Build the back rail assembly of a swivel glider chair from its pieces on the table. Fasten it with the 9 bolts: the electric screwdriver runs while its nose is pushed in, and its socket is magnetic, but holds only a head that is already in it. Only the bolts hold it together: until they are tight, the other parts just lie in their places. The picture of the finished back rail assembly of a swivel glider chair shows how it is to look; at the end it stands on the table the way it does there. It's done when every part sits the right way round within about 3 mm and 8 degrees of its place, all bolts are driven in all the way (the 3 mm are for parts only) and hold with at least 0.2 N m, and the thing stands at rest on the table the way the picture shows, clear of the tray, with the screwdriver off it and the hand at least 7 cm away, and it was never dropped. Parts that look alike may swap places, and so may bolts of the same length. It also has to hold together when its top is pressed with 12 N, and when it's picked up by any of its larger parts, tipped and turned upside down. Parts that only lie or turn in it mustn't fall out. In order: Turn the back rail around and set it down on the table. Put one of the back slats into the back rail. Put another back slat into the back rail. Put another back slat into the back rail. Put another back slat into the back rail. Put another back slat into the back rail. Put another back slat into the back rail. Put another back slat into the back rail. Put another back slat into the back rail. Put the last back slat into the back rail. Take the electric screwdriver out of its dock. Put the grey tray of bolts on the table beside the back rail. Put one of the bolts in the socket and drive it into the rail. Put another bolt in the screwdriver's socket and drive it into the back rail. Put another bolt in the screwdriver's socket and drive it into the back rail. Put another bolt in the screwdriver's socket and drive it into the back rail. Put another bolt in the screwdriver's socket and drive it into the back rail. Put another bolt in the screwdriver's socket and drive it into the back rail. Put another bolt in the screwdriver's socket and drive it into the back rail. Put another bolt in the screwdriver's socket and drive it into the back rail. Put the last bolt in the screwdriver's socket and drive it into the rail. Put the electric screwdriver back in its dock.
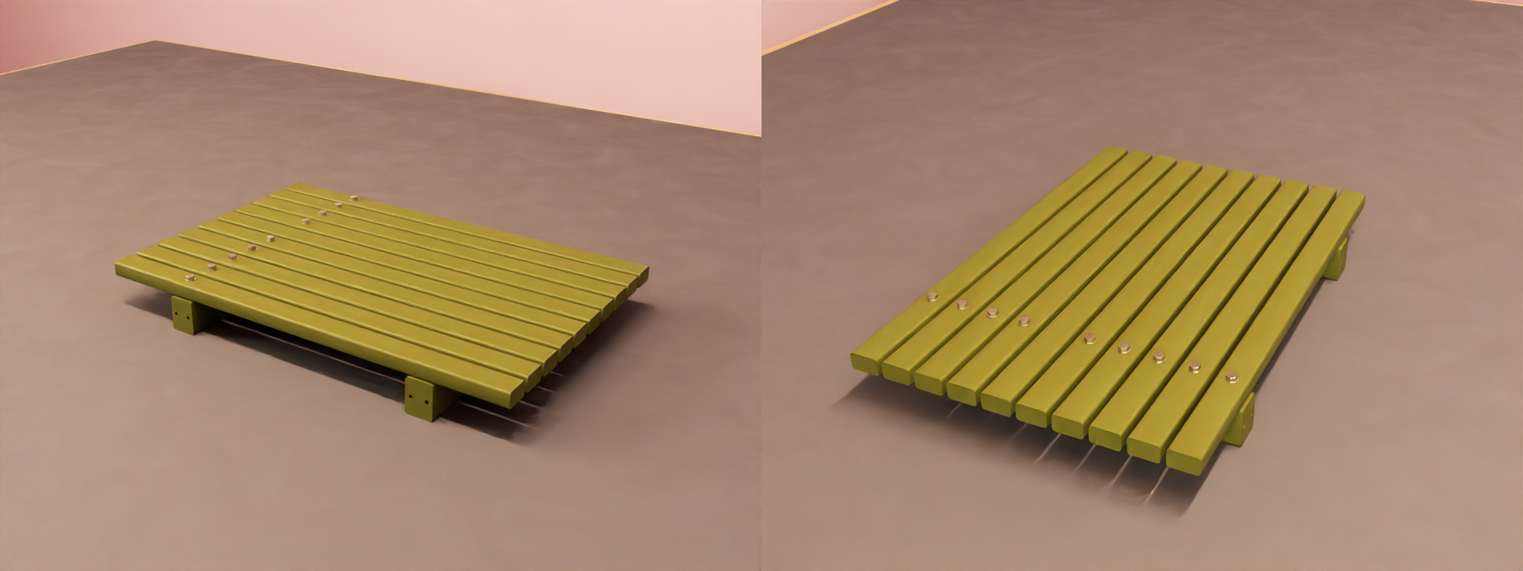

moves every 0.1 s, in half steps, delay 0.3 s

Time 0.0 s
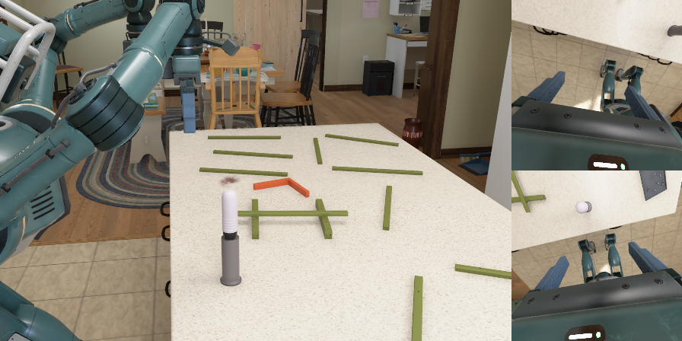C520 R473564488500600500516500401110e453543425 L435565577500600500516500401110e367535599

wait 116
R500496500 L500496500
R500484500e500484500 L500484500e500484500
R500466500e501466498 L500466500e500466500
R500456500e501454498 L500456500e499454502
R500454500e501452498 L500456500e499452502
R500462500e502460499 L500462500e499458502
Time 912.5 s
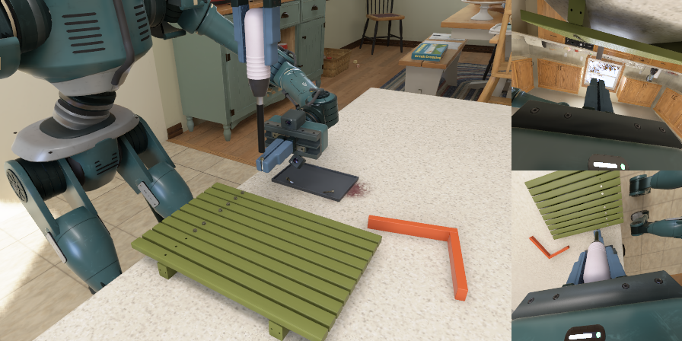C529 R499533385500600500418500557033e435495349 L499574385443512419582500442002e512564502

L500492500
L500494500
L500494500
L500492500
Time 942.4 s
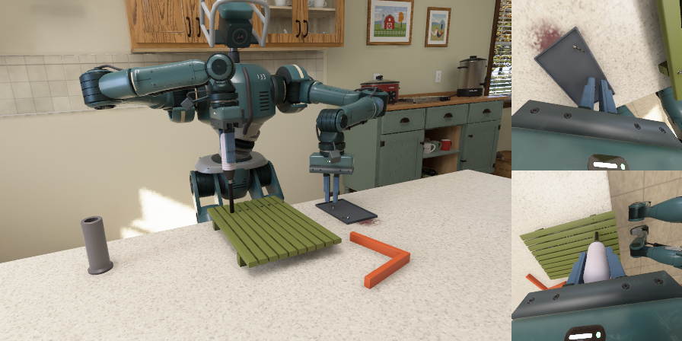C515 R482543442500600500463500593033e407496450 L549578456500600500407500537010e596517515

hold
hold
hold
hold
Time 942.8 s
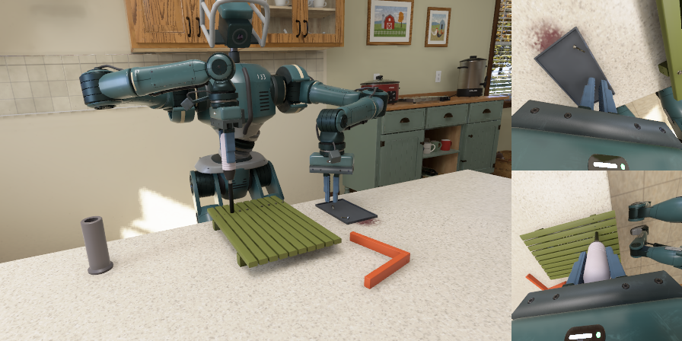C515 R482543442500600500463500593033e407496450 L549578456500600500407500537010e596517515

hold
hold
hold
hold
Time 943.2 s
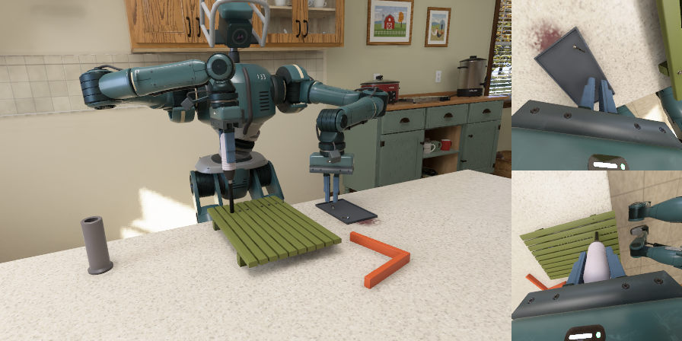C515 R482543442500600500463500593033e407496450 L549578456500600500407500537010e596517515

hold
hold
hold
hold
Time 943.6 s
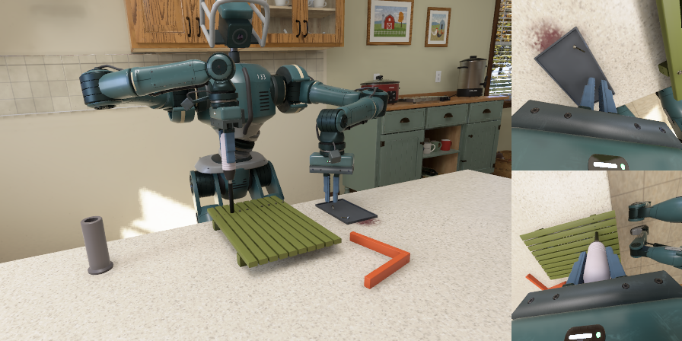C515 R482543442500600500463500593033e407496450 L549578456500600500407500537010e596517515

hold
hold
hold
hold
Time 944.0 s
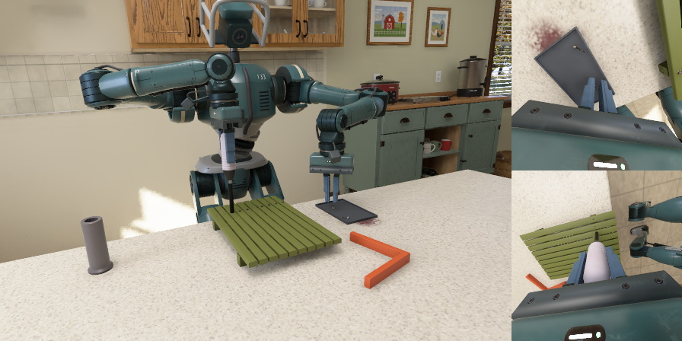C515 R482543442500600500463500593033e407496450 L549578456500600500407500537010e596517515

hold
hold
hold
hold
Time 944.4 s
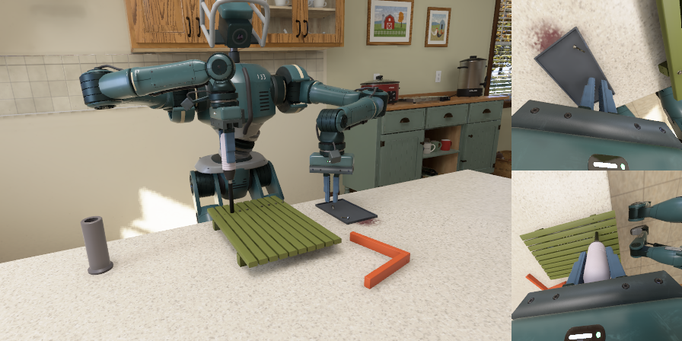C515 R482543442500600500463500593033e407496450 L549578456500600500407500537010e596517515

hold
hold
hold
L503504504502490501500
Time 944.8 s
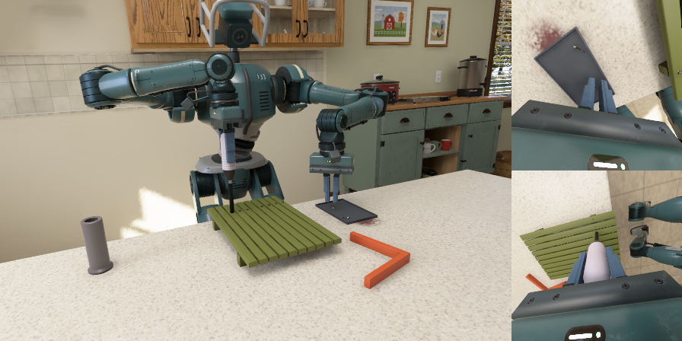C515 R482543442500600500463500593033e407496450 L549578456500600500407500537010e596517515

L506506505502480501500
L505506507500478500500
L504506506500478500500
L505508507500478500500
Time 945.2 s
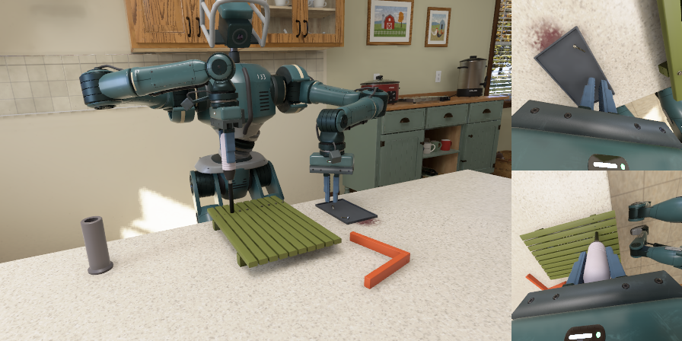C515 R482543442500600500463500593033e407496450 L549579457500600500406500534010e596518515

L506508505500478500500
L503508504500486500500
L502510501
L502512501
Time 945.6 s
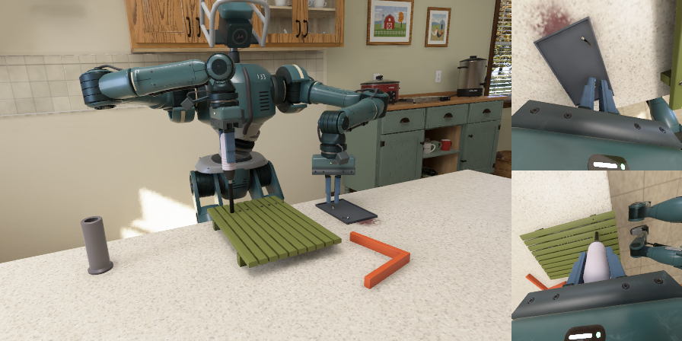C515 R482543442500600500463500593033e407496450 L550580458500600500402500517010e597519517

L501512498
L498512499
L498512499
L500510500
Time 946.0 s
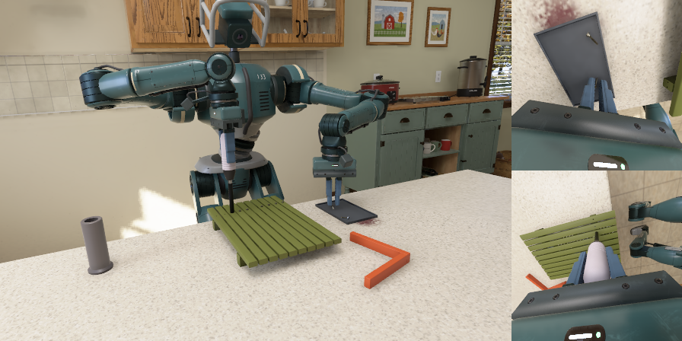C515 R482543442500600500463500593033e407496450 L551582459500600500401500511010e598520518

L500508500
L501508498
L501508498
L500500500
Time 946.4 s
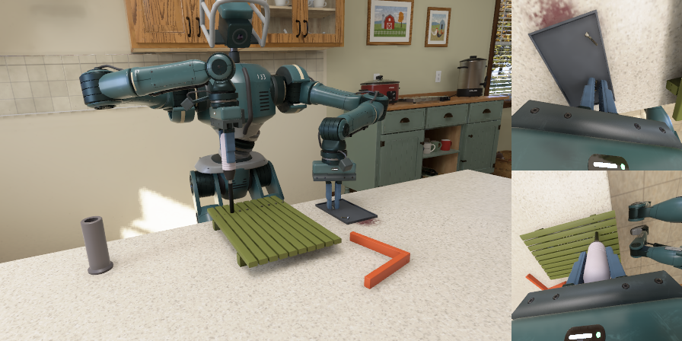C515 R482543442500600500463500593033e407496450 L551584459500600500401500511010e597521517

hold
hold
hold
hold
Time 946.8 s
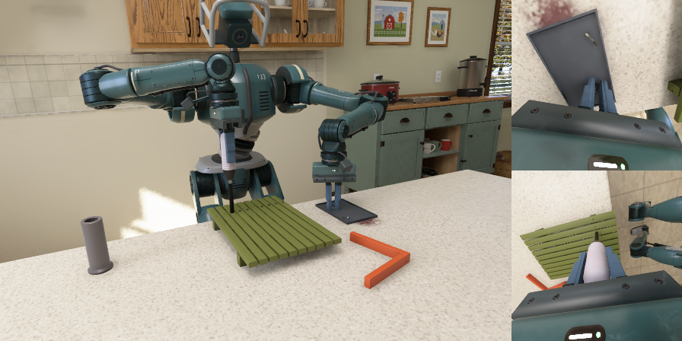C515 R482543442500600500463501593033e407496450 L551585459500600500401500511010e597521517

hold
L501500498500500500490
hold
hold
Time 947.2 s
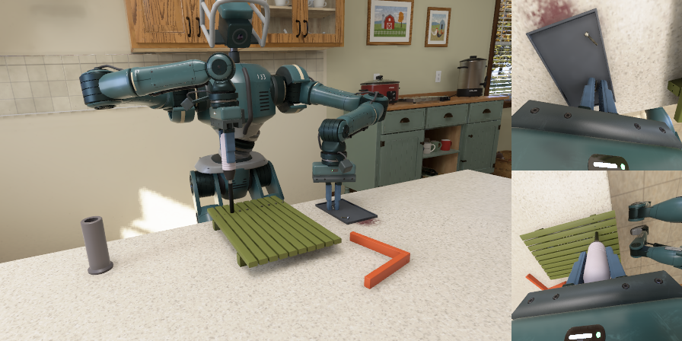C515 R482543442500600500463500593033e407496450 L551585459500600500401500511010e597521518

L500494500
L500482500
L500462500500498500500
L498446499
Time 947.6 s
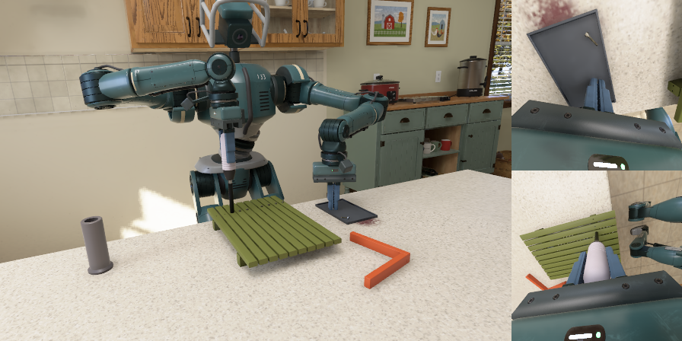C515 R482543442500600500463500593033e407496450 L551585459500600500401500511002e597521517

L497454501
hold
L500498500
hold
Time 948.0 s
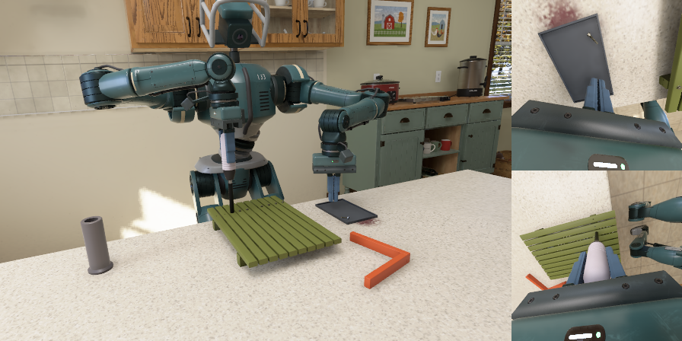C515 R482543442500600500463500593033e407496450 L551577459500600500401500511002e598518517

hold
hold
hold
hold
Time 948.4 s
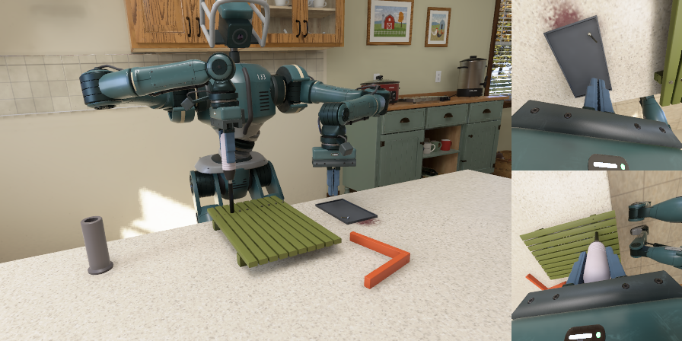C515 R482543442500600500463500593033e407496450 L551575459500600500401500511002e598516517

hold
hold
hold
hold
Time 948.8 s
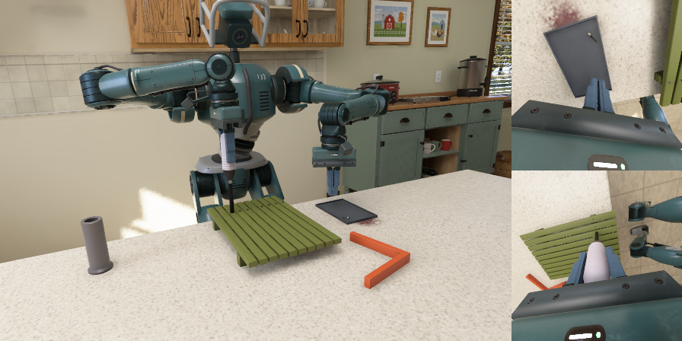C515 R482543442500600500463500593033e407496450 L550575459500600500401500511002e598516517

hold
hold
hold
hold
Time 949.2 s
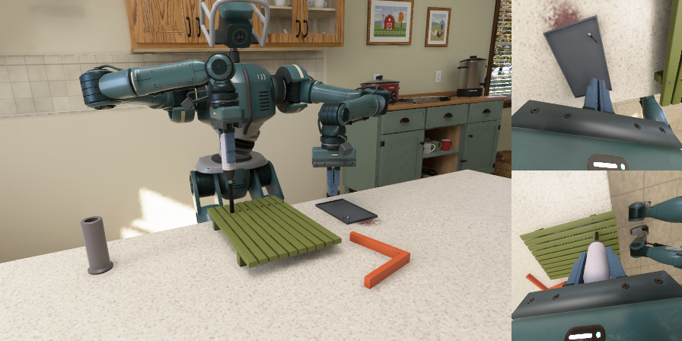C515 R482543442500600500463500593033e407496450 L550575459500600500401500511002e598516517

hold
hold
hold
hold
